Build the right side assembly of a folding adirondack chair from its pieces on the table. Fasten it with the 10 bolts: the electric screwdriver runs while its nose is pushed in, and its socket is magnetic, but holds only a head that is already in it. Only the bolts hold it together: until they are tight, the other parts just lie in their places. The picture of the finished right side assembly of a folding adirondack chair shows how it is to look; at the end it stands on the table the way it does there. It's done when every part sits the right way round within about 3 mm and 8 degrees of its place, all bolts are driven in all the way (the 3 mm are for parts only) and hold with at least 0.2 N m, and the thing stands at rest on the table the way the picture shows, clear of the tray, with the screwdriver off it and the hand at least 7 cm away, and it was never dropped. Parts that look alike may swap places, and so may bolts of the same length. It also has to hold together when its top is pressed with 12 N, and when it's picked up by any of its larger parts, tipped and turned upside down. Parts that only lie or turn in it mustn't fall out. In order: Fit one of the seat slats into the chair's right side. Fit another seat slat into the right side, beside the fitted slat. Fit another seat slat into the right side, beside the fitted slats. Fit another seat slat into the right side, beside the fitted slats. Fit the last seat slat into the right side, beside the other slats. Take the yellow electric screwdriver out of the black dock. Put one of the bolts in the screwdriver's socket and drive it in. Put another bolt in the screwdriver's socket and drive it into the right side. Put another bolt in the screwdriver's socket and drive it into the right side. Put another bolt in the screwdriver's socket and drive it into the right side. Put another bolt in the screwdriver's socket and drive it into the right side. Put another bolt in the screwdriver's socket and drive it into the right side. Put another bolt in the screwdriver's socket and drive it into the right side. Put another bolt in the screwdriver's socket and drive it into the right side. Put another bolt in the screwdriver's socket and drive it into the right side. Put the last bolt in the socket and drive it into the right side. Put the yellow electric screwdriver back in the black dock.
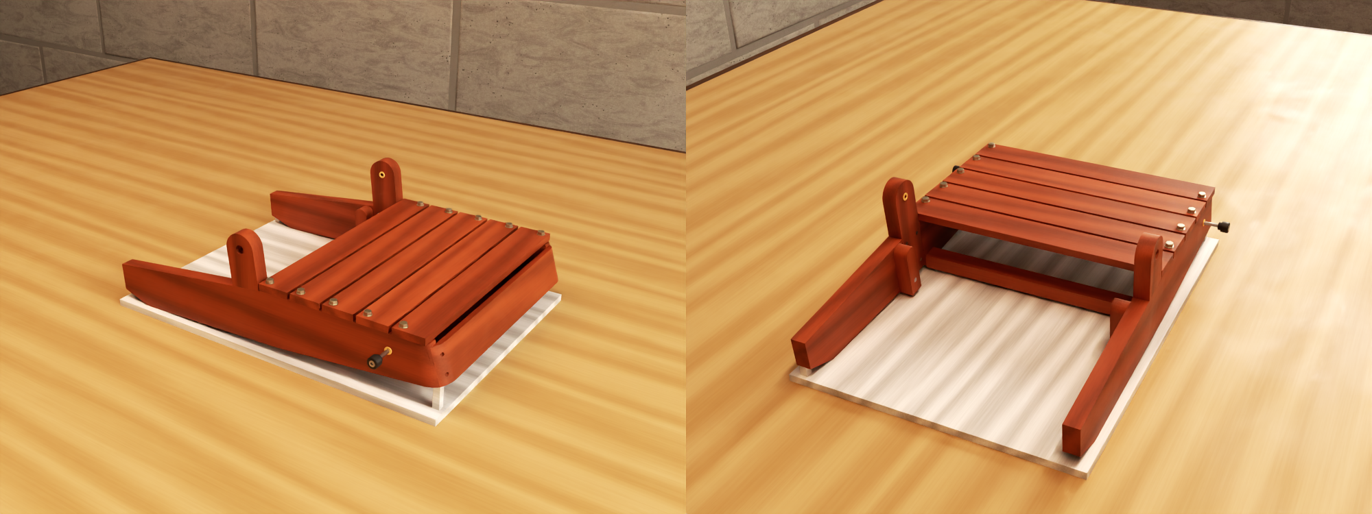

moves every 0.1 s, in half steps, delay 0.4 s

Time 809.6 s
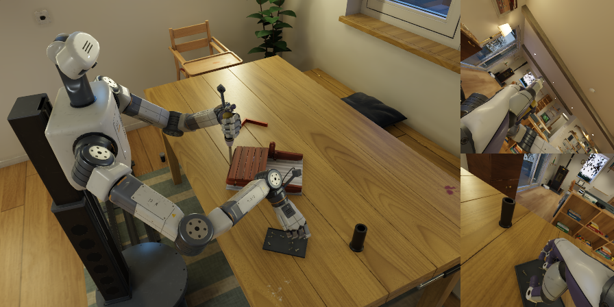C539 R541746440518598510549500413021t517522606i517573607m506544574r490540566l478539559e460693399 L478657478447476419416524548000t567405579i522450588m505454583r489458579l471454575e422714569

R507548503m500500497r500500497l501500497
R505540503t500503499i500497499m500500497r500500497l500500498
R502530502t500503500i500497500m500500497l500500498
R500520502t500503500i500497500m500500497r500500497l500500498
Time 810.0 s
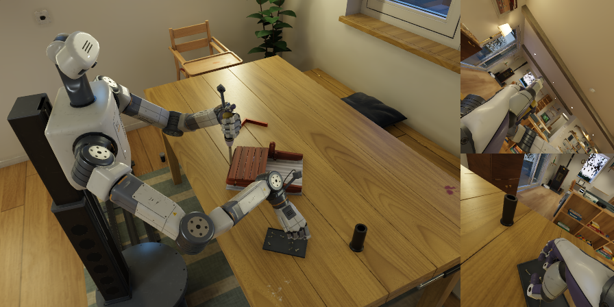C539 R542751441518598510549500413013t517528606i517568607m506544573r490540564l479539558e461694401 L478657478447476419416524548000t567405579i522450588m505454583r489458579l471454575e422714569

R500512500t500503500i500497500m500500497l500501498
R500508498t500503499i500497499m500500497r500501497l500501498
R500504500t500503499i500497500m500500497l500501498
R500504500t500497502i500502502m500500503r500500503l500499502
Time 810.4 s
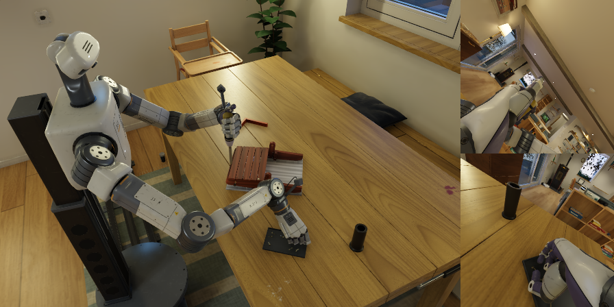C539 R543759441518598510549500413005t518533604i518563605m506544569r490540561l479540555e460697405 L478657478447476419416524548000t567405579i522450588m505454583r489458579l471454575e422714569

Ri499503503m500500509r500499508l500498507
R500502500m500500509
Rt500497501m500500505r499501504
Rt500497501m500500502r499501502
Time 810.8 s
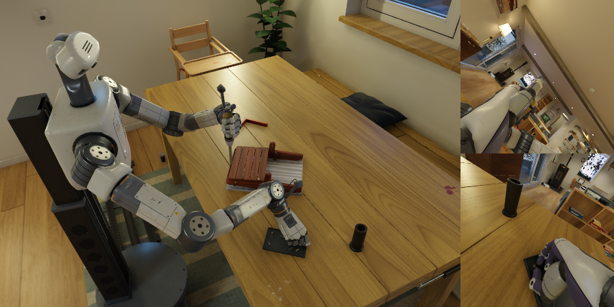C539 R543761441518598510548500413000t518536604i519559605m506544565r491541558l479541552e460698405 L478657478447476419416524548000t567405579i522450588m505454583r489458579l471454575e422714569

hold
Rt500497502
hold
hold
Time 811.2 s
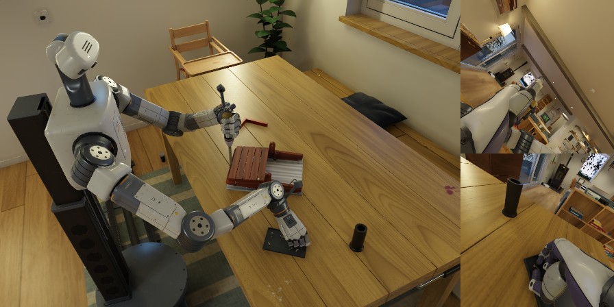C539 R543761441518598510548500413004t518534606i518561608m506543573r490540565l479539559e460698405 L477657478447476419416524548000t567405579i522450588m505454583r489458579l471454575e422714569

Ri500501500
R498506500
Rt500499500i500499500
Rt500503499i500496499m500500499r500500499l500501499
Rt500505498i501494498m500500497r500500497l501500497
Rt500506498i501494497l501501497
Ri501496498m500500497r500500497
R500500500500500500500t500504499i500497499m500500497r500500497l501501498
Ri500498500m500500497l500500498
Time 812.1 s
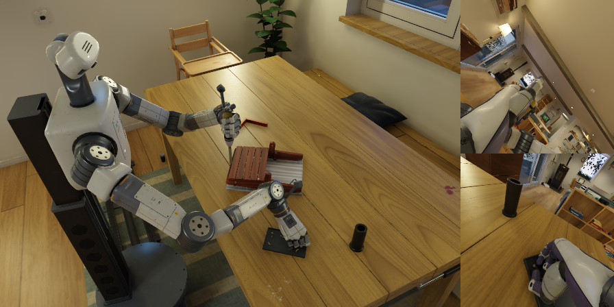C539 R543761441518598510549500413003t518534605i518560607m506543574r490541566l478539559e460698405 L477657478447476419416524548000t567405579i522450588m505454583r489458579l471454575e422714569

Rt500503499i500498500m500500497r500500497l500500498
Ri500498500m500500497r500501497l500500498
Rt500503499i500497500m500500497l500501498
Rm500500497r500501497l500501498
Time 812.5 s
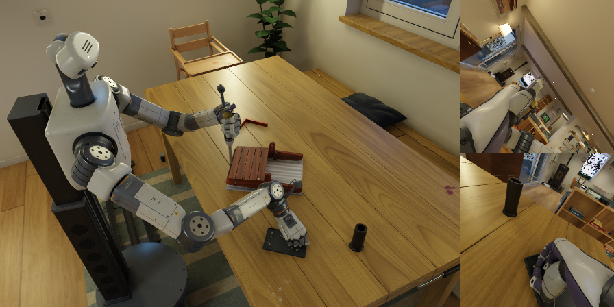C539 R543761441518598510549500413000t518539604i519554605m506543569r490541562l479540556e460698405 L478657478447476419416524548000t567405579i522450588m505454583r489458579l471454575e422714569

Rt500499501i500502502m500501498l500501498
Rm500501500r500501500l501500500
Rt500501500i500501501m500501503r500500502l501499502
R500504500t500503499i500497499
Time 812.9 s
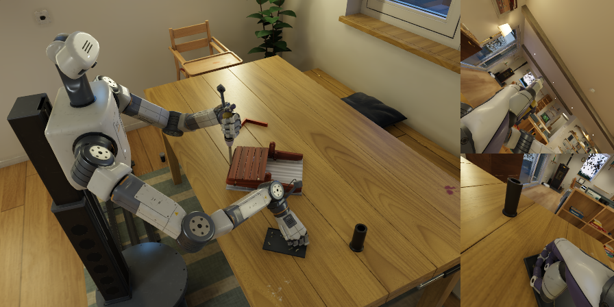C539 R543761441518598510549500413000t518539604i519553605m506543566r490541559l479540553e460698405 L478657478447476419416524548000t567405579i522450588m505454583r489458579l471454575e422714569

R500504500t500504499m500500501l500500501
Rt500504499i500496499m500500499r500501499l500501499
Ri501496498m500500497r500501498
Rt501505498i501495498r500501497l500501498
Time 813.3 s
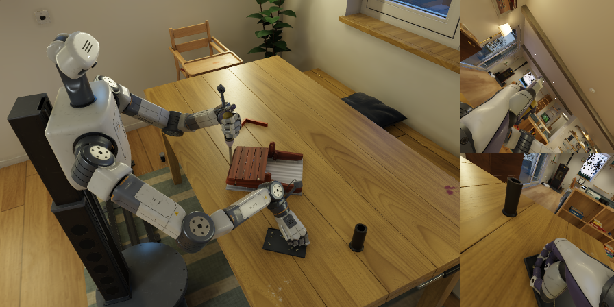C539 R543761441518598510549500413000t518539605i519554607m507544566r490542559l479540553e460698405 L478657478447476419416524548000t567405579i522450588m505454583r489458579l471454575e422714569

Rm500501498
hold
Rt500505498m500501499
R500506500
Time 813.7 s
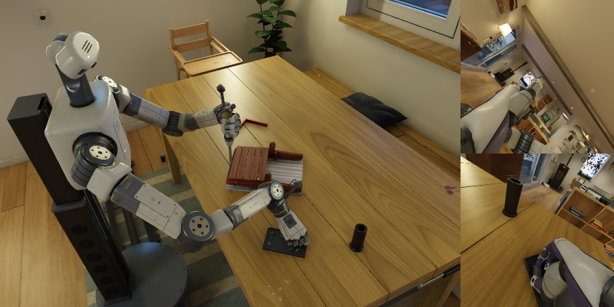C539 R543761441518598510549500413000t518540605i519553607m507544565r490542558l479541553e460698405 L477657478447476419416524548000t567405579i522450588m505454583r489458579l471454575e422714569

hold
hold
R500504500l500500499
R500502500
R500496500
